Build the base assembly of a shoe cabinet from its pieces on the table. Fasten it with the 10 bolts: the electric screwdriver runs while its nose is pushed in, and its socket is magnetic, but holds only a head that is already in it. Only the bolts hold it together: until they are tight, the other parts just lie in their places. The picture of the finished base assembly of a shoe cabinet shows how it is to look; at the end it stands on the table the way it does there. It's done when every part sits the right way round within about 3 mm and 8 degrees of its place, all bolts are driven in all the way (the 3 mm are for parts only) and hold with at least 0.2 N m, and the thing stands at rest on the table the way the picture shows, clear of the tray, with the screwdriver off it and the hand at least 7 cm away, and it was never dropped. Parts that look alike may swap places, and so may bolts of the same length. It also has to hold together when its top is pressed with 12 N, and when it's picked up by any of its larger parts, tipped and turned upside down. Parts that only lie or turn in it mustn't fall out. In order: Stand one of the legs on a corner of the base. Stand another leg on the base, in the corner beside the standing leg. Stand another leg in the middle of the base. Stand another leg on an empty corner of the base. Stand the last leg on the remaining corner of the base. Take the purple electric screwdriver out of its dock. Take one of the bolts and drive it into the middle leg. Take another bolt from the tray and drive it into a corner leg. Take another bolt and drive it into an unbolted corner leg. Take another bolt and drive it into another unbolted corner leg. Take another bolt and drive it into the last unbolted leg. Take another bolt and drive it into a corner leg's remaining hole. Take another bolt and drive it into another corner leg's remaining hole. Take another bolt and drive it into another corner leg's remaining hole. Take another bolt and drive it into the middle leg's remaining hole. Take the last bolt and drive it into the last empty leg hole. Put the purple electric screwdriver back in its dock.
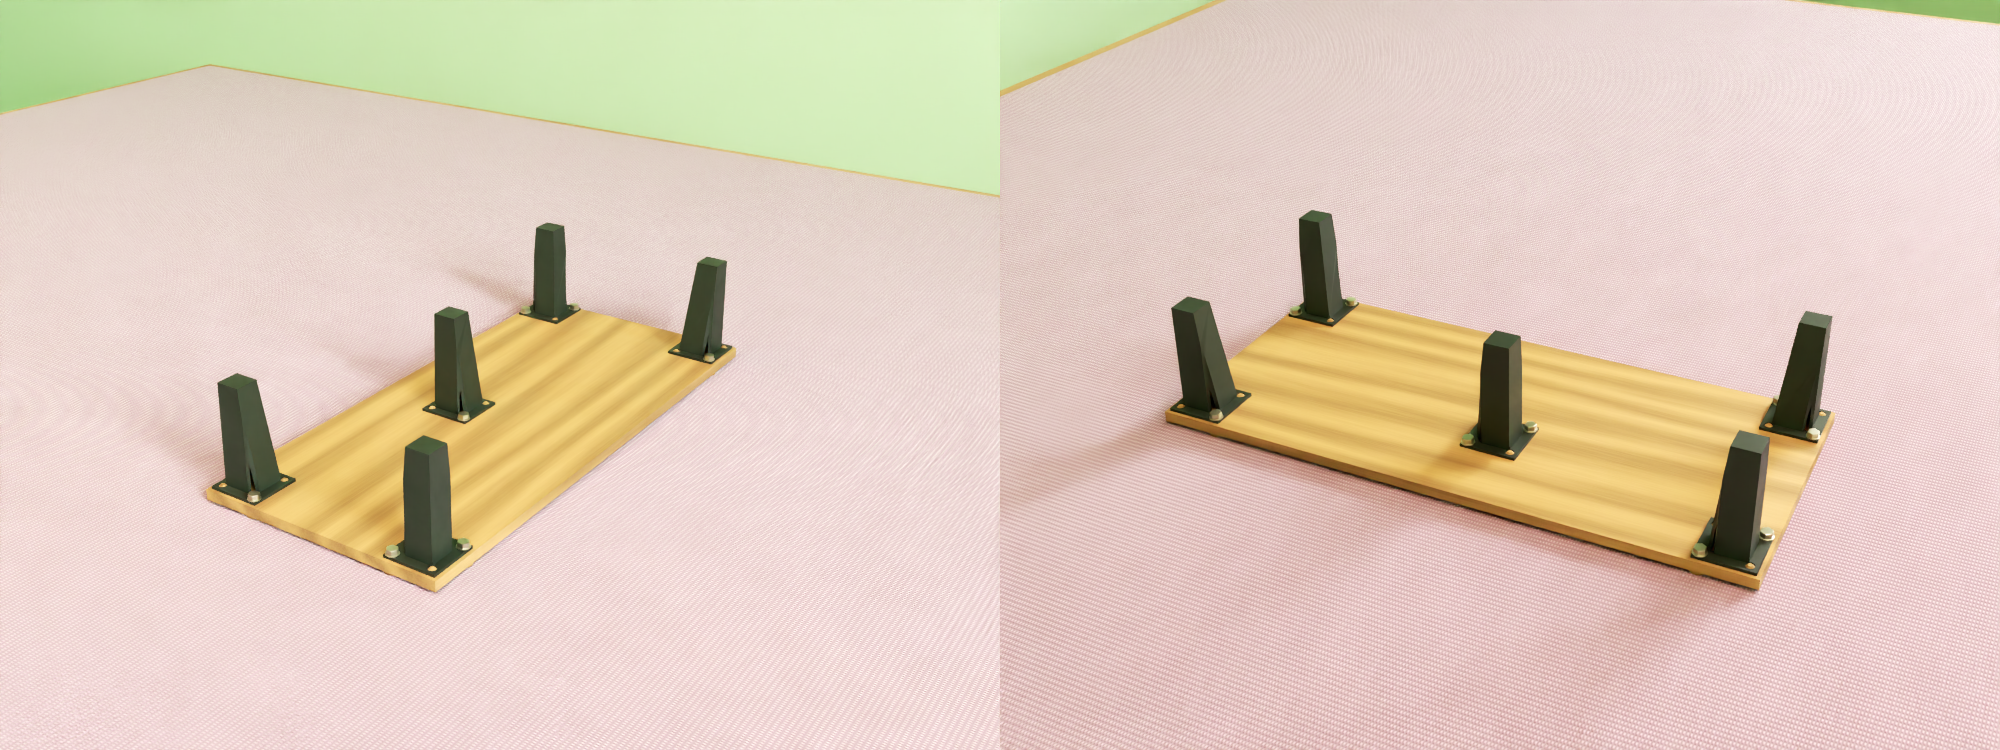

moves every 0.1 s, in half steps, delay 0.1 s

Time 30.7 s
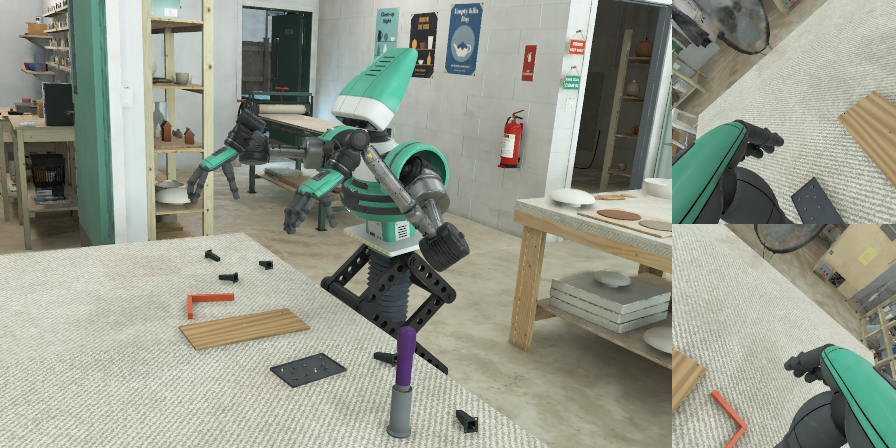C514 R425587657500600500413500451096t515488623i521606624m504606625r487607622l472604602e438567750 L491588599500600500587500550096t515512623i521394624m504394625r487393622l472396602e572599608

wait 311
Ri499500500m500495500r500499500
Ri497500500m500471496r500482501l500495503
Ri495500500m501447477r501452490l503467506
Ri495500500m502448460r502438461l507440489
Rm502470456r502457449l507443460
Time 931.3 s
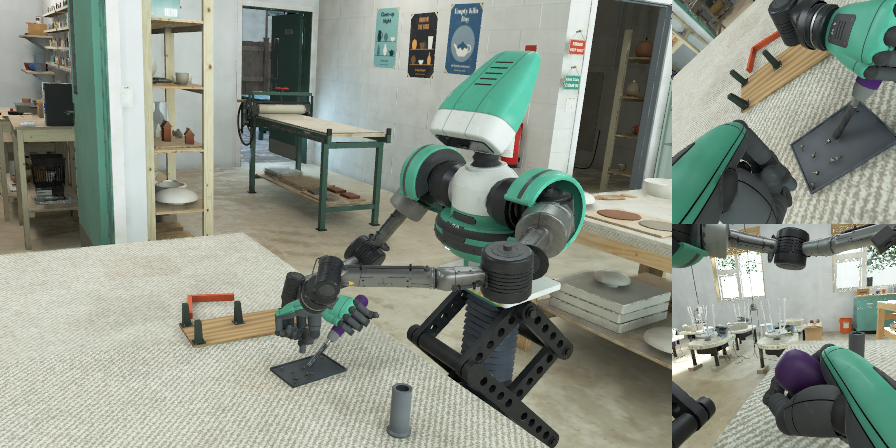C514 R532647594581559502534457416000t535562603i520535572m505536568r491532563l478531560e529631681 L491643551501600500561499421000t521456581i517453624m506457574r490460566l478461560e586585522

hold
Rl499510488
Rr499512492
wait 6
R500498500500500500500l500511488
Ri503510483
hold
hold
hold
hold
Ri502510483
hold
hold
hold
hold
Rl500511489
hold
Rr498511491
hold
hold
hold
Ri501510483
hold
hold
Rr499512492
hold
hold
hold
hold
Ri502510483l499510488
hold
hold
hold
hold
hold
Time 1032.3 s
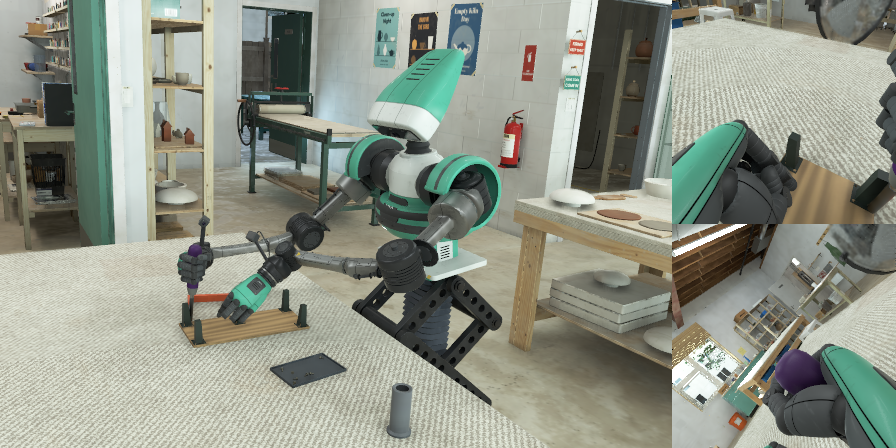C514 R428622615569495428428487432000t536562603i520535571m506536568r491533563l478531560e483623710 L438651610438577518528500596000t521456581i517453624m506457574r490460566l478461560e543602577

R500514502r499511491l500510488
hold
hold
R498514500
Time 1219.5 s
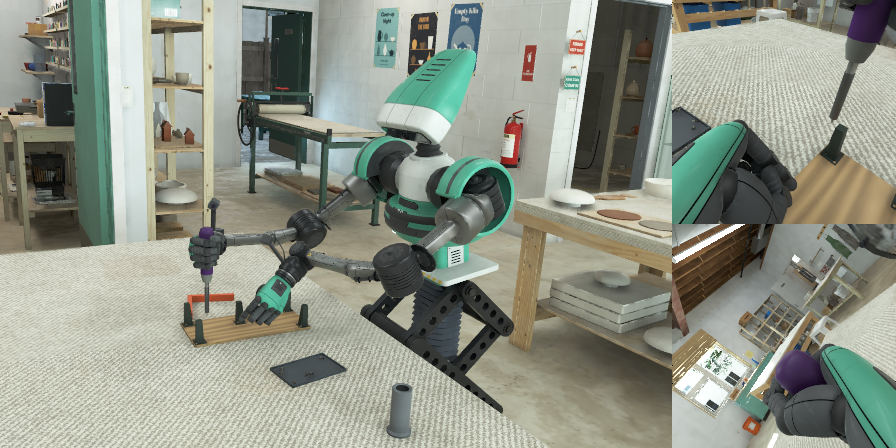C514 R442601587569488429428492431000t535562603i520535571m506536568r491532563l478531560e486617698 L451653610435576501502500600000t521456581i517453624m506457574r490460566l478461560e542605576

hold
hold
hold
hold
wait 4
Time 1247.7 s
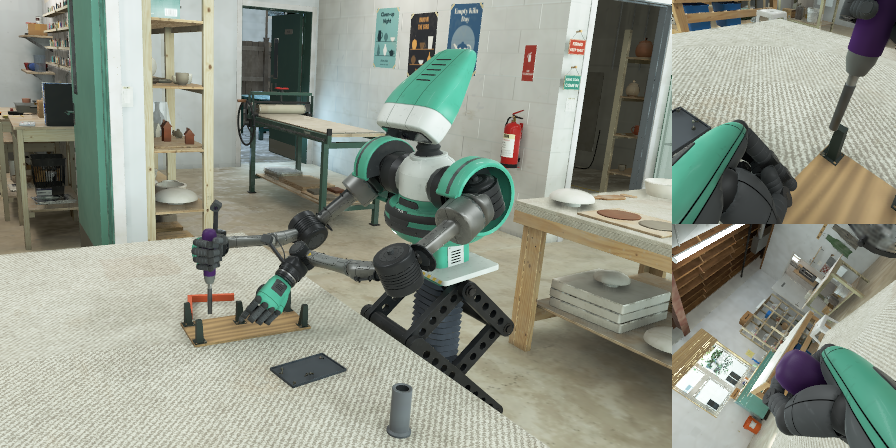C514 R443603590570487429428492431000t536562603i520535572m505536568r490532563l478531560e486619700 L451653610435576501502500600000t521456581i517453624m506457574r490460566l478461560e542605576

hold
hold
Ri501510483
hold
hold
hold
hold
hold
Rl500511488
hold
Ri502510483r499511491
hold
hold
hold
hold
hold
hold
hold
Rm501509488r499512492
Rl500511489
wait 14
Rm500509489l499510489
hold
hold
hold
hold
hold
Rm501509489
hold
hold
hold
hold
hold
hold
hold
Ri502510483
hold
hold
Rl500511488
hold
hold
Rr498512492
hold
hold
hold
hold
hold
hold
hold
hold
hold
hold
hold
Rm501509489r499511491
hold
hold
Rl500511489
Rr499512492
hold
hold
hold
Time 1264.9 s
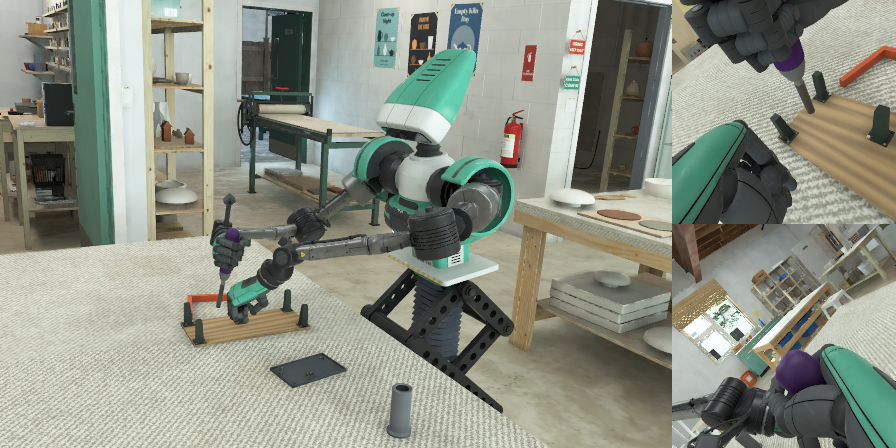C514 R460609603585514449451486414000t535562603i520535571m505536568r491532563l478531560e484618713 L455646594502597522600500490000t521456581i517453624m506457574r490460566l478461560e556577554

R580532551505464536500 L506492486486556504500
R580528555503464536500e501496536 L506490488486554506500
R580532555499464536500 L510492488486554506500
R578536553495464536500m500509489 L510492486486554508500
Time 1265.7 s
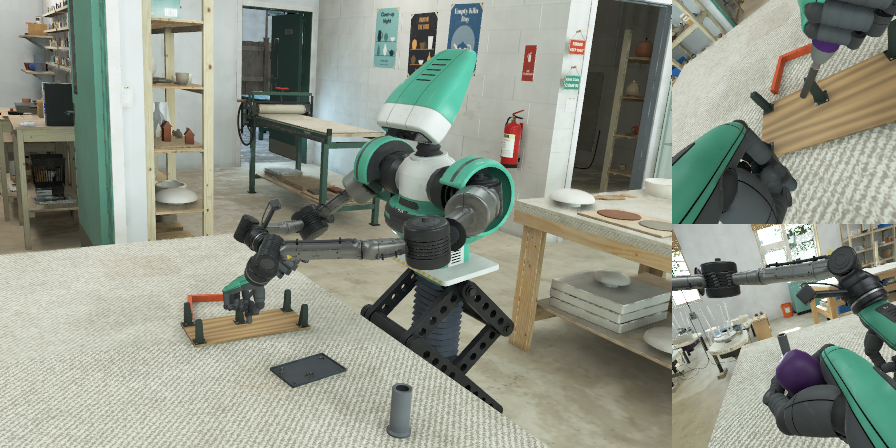C514 R491624624583555488503474404000t535562603i520535571m505536568r491532563l478532560e487619726 L458644587503600502569499427000t521456581i517453624m506457574r490460566l478461560e553583556

R578532557483464533500m501509489
R576532556481464531500 L502500500500502500500
R572530552481466527500
R561528544483470523500e513500532
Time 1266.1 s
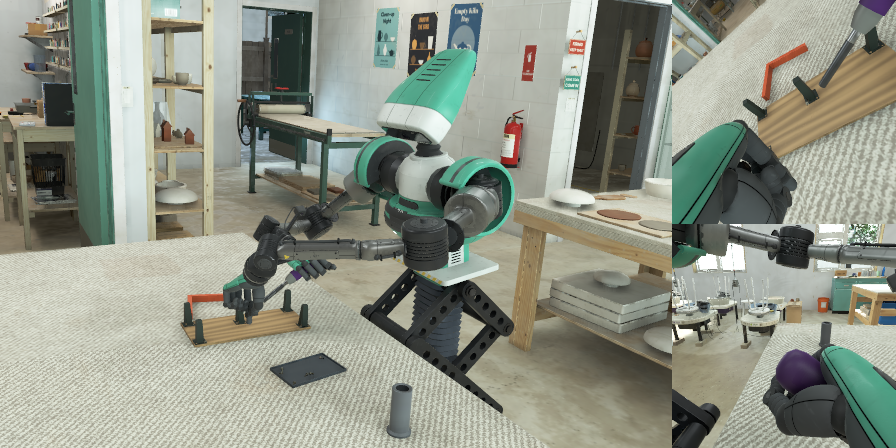C514 R508633637568573500536467413000t535562603i520535571m505536568r491532563l478532560e491621735 L458643586501600500561499421000t521456581i517453624m506457574r490460566l478461560e552583557

R545522531487478516500
R527514517492488510500
hold
R504498502498498502500
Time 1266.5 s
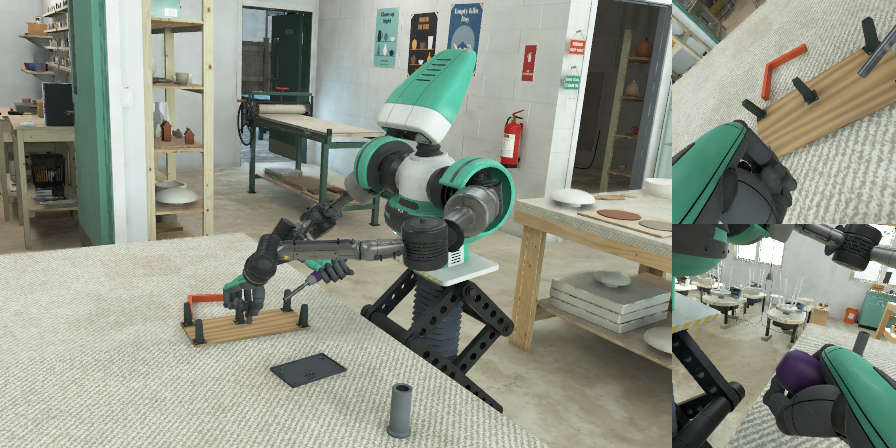C514 R516638643560580503551464421000t535562603i520535571m505536568r491532563l478532560e493621739 L458643586501600500561499421000t521456581i517453624m506457574r490460566l478461560e552583557

Ri502510483
R500498500
hold
hold
hold
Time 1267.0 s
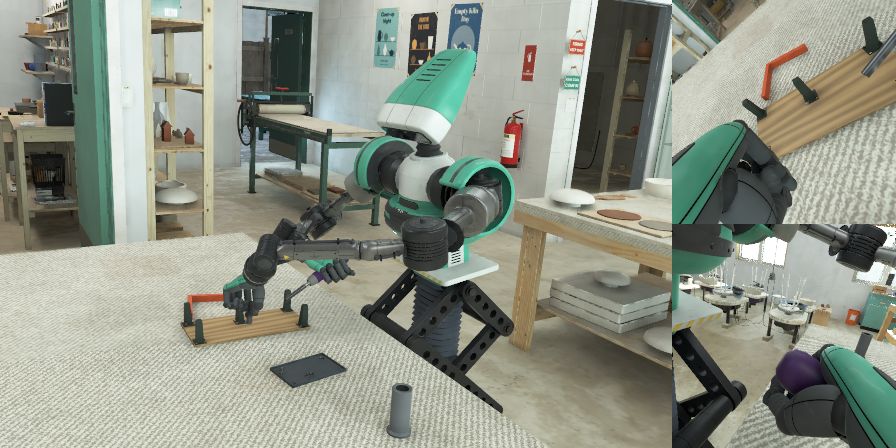C514 R516638643560580503551464422000t535562603i520535571m505536568r491532563l478531560e493621738 L458643586501600500561499421000t521456581i517453624m506457574r490460566l478461560e552583557

B500501500
B498506500
R500498500498500502500 B496516500
B493528500
B490537500
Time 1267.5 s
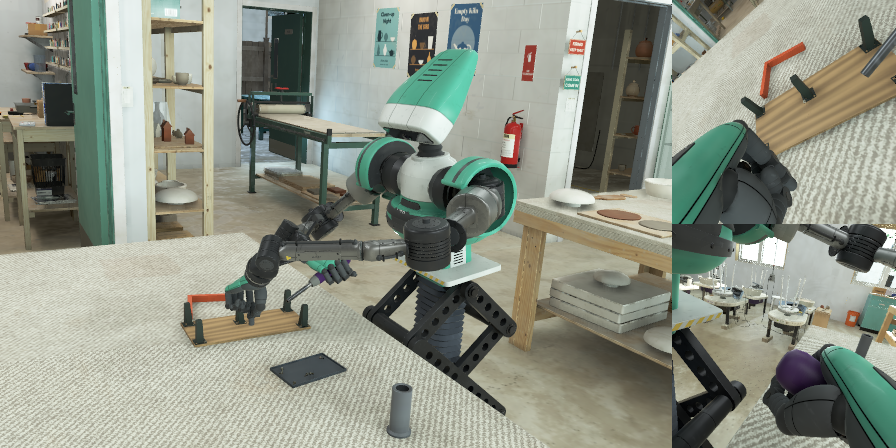C514 R518638640560580502551463422000t535562603i520535571m505536568r491532563l478531560e495621736 L460643583501600499561499421000t521456581i517453624m506457574r490460566l478461560e554583555

B488544500
B487549500
B487552500
B487551500
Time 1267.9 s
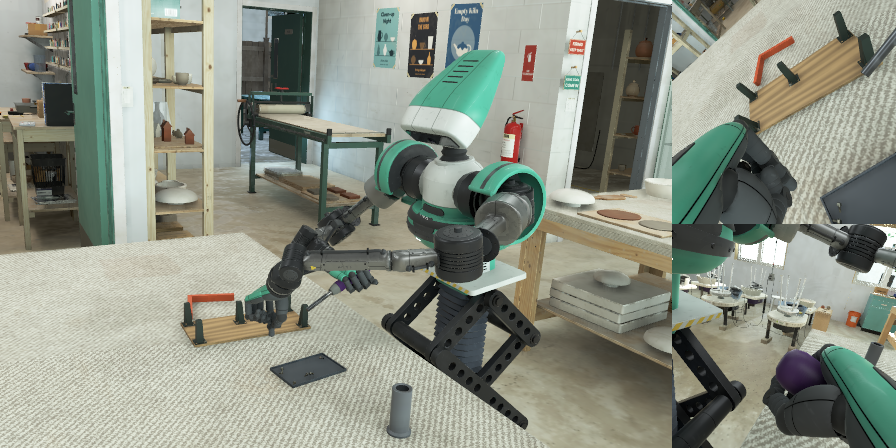C514 R533638626560580502551464422000t535562603i520535571m505536568r491532563l478532560e508621723 L474643569501600500561499421000t521456581i517453624m506457574r490460566l478461560e567583541

Rr498512492 B488547500
Rl499510488 B489541500
B492532500
R498498504 B494522500
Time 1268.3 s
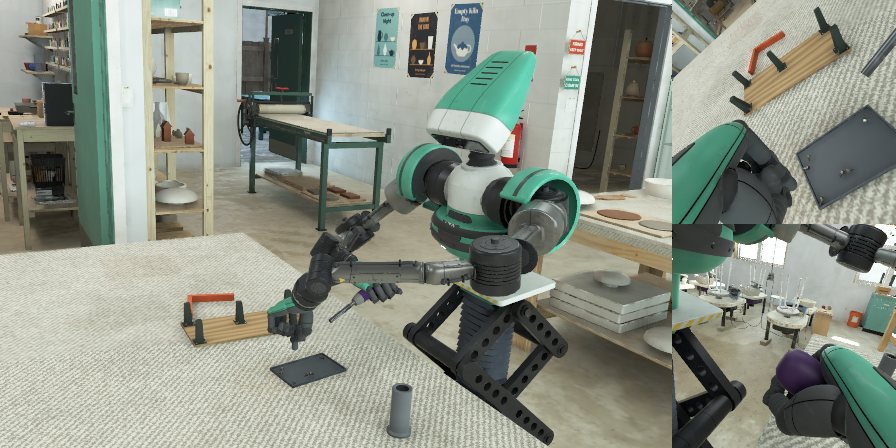C514 R547638610560580502551464422000t535562603i520535571m505536568r490532563l478531560e524621706 L489643553501600500561500421000t521456581i517453624m506457574r490460566l478461560e583583524

B497511500
hold
hold
hold
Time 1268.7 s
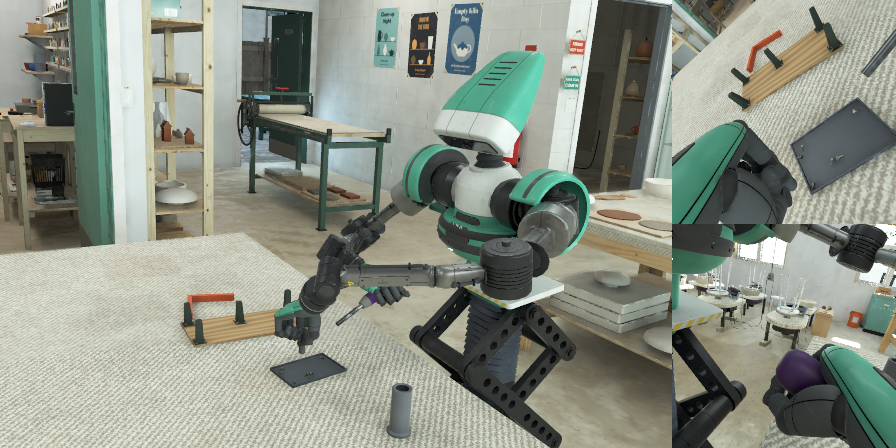C514 R549638608560580502551464422000t535562603i520535571m505536568r490532563l478531560e526621704 L490643551501600500561499421000t521456581i517453624m506457574r490460566l478461560e585583522

Rl500511488
hold
hold
Rr499511492
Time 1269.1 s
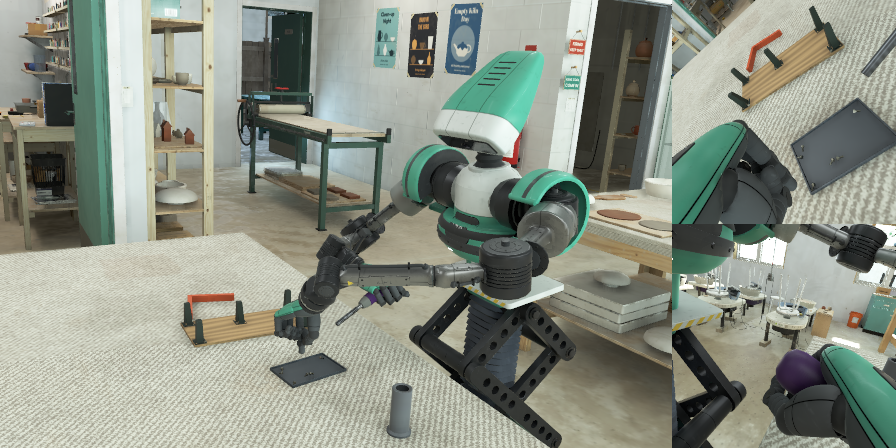C514 R549638608560580502551464422000t535562603i520535571m505536568r490532563l478531560e526621704 L490643551501600500561499421000t521456581i517453624m506457574r490460566l478461560e585583522

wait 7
Rm501509489
hold
hold
Rr499512492
Rl500511489
hold
hold
hold
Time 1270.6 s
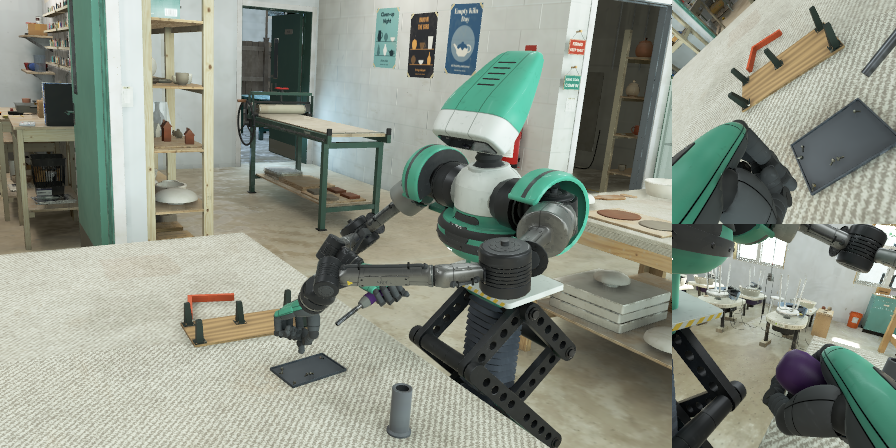C514 R549638608560580502551464422000t535562603i520535571m506536568r491533563l478532560e526621704 L490643551501600500561499421000t521456581i517453624m506457574r490460566l478461560e585583522

R500500500
R500508500
R500522500i502510482r499511491
R502542502
R502558502
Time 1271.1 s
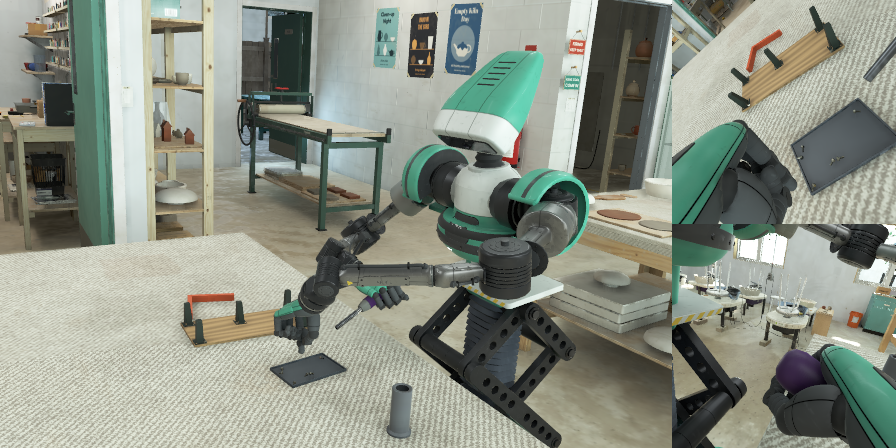C514 R549643608560580502551464422000t536562603i520535571m506536568r491532563l478532560e527622704 L490643551501600500561499421000t521456581i517453624m506457574r490460566l478461560e585583522

R500564502
R498562500
R498548498
R500530498
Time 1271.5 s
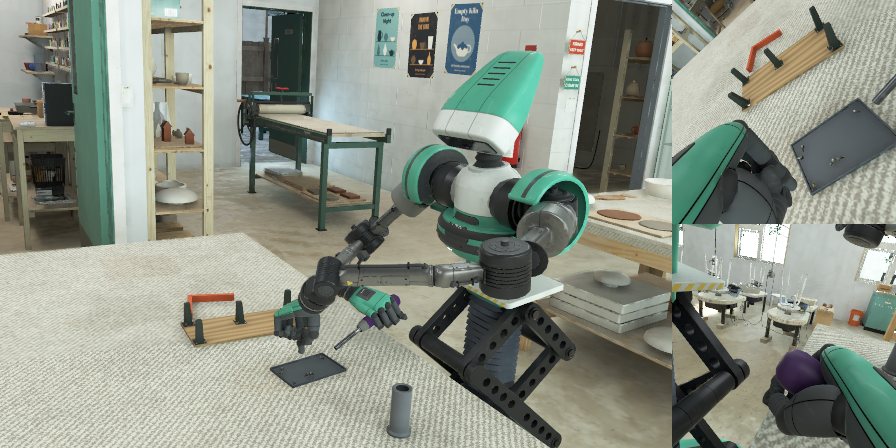C514 R549654609560580502551464422000t536562603i520535571m506536568r491532563l478532560e529624704 L490643552501600500561499421000t521456581i517453624m506457574r490460566l478461560e585583522

Ri502510483
hold
R500498500r499512492l499510489
hold
hold
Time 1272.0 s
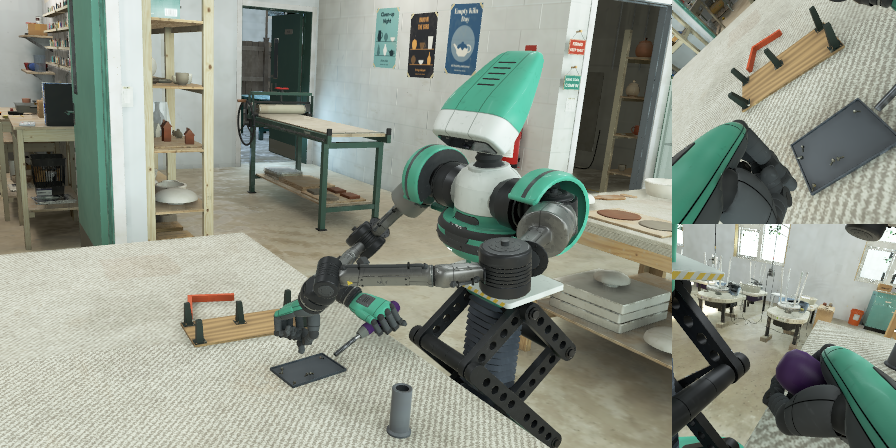C514 R549657608560580502551464422000t536562603i520535571m506536568r491532563l478531560e530625703 L490643551501600500561499421000t521456581i517453624m506457574r490460566l478461560e585583522

hold
hold
hold
hold
hold
hold
hold
hold
hold
hold
Rl500510488
hold
hold
hold
hold
hold
hold
Rr498512492
Rl500511489
hold
hold
hold
hold
hold
hold
hold
hold
hold
hold
hold
hold
hold
hold
Rr499511491
Rl499510489
hold
hold
Rr499512492
hold
hold
Ri501510484
hold
hold
hold
hold
hold
Ri502510484
Rl500511489
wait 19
Rm500509488
hold
hold
hold
hold
hold
hold
hold
hold
hold
Rm501509489
hold
hold
hold
hold
Rl499510488
hold
hold
hold
hold
hold
hold
Ri502510483
hold
hold
hold
Rl500511489
hold
hold
hold
hold
Rr498511492
hold
hold
hold
hold
Ri502510484
hold
hold
hold
Rr499512492
hold
hold
Rm501509489
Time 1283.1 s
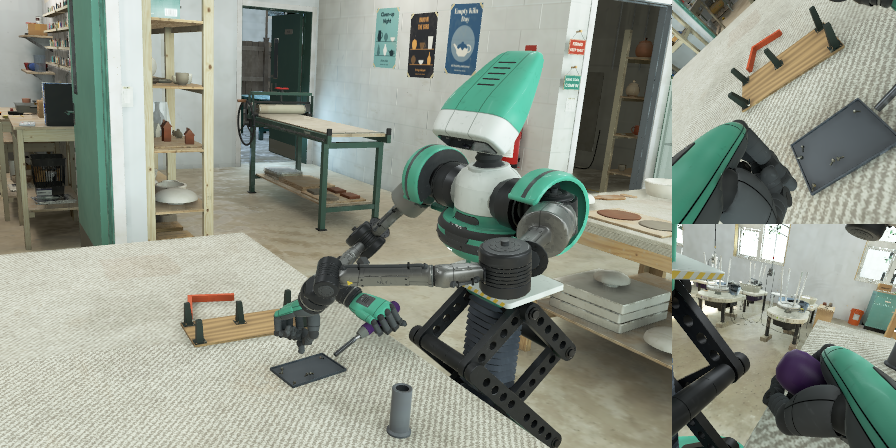C514 R549657608560580502551464422000t536562603i520535571m506536568r491532563l478532560e530625703 L490643551501600500561499421000t521456581i517453624m506457574r490460566l478461560e585583522

hold
hold
hold
hold
hold
hold
hold
hold
hold
hold
hold
hold
Rr499511491
hold
hold
hold
hold
hold
hold
Rr499512492
hold
hold
hold
hold
hold
hold
hold
hold
hold
hold
hold
hold
hold
hold
hold
hold
hold
hold
hold
Rm501509488
hold
hold
hold
hold
hold
Rl499510489
Ri502510483
hold
hold
hold
hold
hold
hold
Rm501509489
hold
hold
hold
Rr498511492l500511489
hold
hold
hold
hold
hold
hold
hold
hold
hold
Rr499512492
hold
Ri501510484
hold
hold
hold
hold
hold
hold
hold
hold
Ri502510484
Rr499511491
hold
hold
Rl499510488
hold
hold
hold
hold
Rr499512492
Rl500511489
hold
hold
hold
hold
hold
hold
hold
Rm500509489
hold
hold
hold
Ri502510483
hold
Rm501509489
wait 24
Rr498512492
hold
hold
hold
hold
hold
hold
Rm501509489
hold
hold
hold
Ri502510484
Rr499511492
hold
hold
hold
hold
hold
hold
hold
hold
hold
hold
hold
hold
hold
hold
hold
hold
hold
Rr499511491
hold
hold
hold
hold
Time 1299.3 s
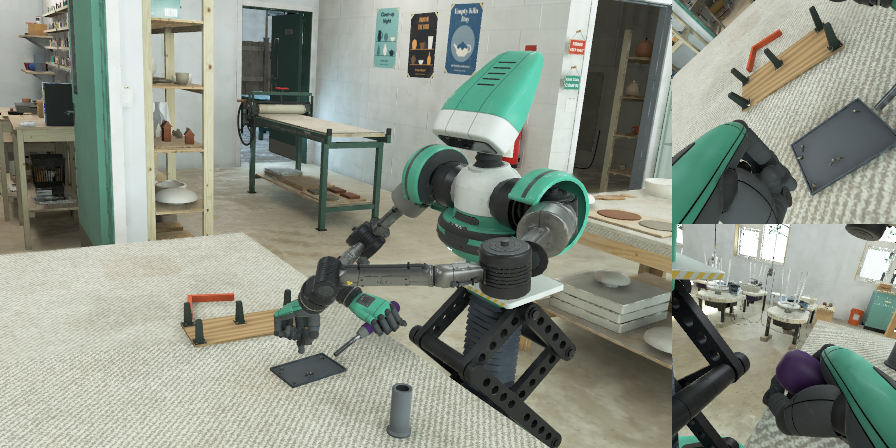C514 R549657608560580502551464422000t535562603i520535571m505536568r491532563l478531560e530625703 L490643551501600500561499421000t521456581i517453624m506457574r490460566l478461560e585583522

hold
hold
hold
Rr499512492
hold
hold
hold
hold
hold
hold
hold
hold
hold
hold
Rl499510489
hold
hold
hold
hold
hold
hold
hold
hold
hold
hold
Ri501510483l500511489
hold
hold
hold
hold
Ri502510483
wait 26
Rl499510488
Rr498511492
L502506508
L505516518
L507534532
L507550544
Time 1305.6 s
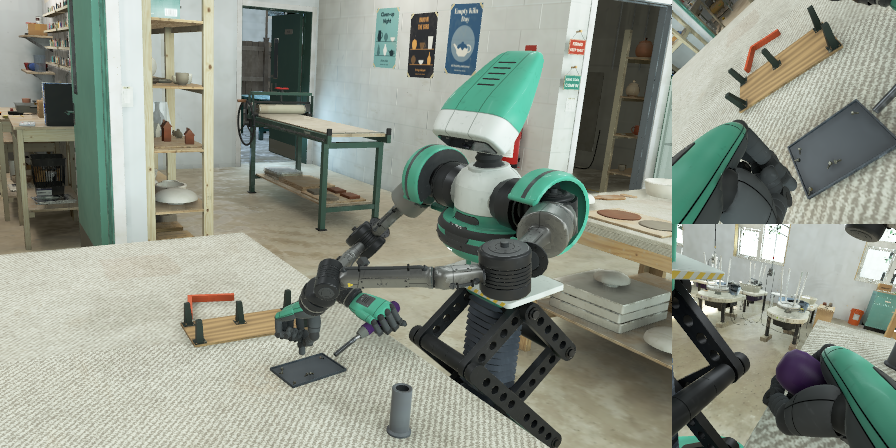C514 R549657608560580502551464422000t535562603i520535571m505536568r490532563l478531560e530625703 L491647555501600500561499421000t521456581i517453624m506457574r490460566l478461560e585585523

L510560556
Rl500511489 L512562562
Ri502510484 L510552550
L507540530e494512508
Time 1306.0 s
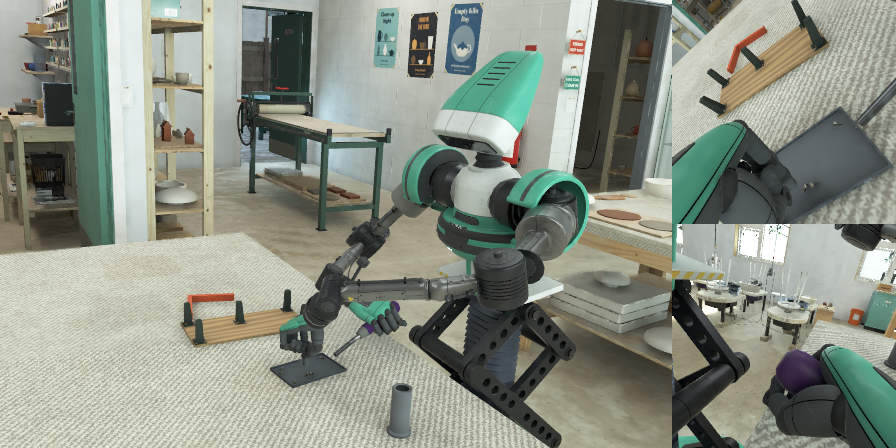C514 R549657608560580502551464422000t535562603i520535571m505536568r490532563l478531560e530625703 L493658565501600500561499421000t521456581i517453624m506457574r490460566l478461560e584589524

Rr499512492 L504524510
L504512498
L506502494
L508494490
